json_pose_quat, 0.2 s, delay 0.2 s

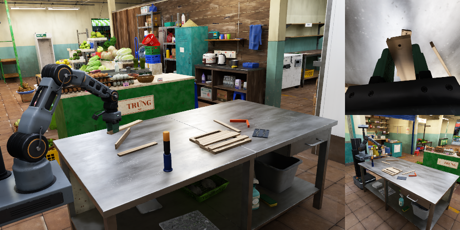R 492 219 931, -1 -2 -100, -39 92 -1, 33. Base. Camera -3 -1160 1415, 52 81 -28, 83 -55 -4
{"arm": {"position": [0.492, 0.219, 0.931], "rotation": [0.007, 0.199, -0.980, 0.006], "gripper": 0.033}, "base": [0.000, 0.000, 0.000]}

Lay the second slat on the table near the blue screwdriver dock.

{"arm": {"position": [0.566, 0.181, 0.879], "rotation": [0.003, -0.007, -1.000, 0.007], "gripper": 0.001}}
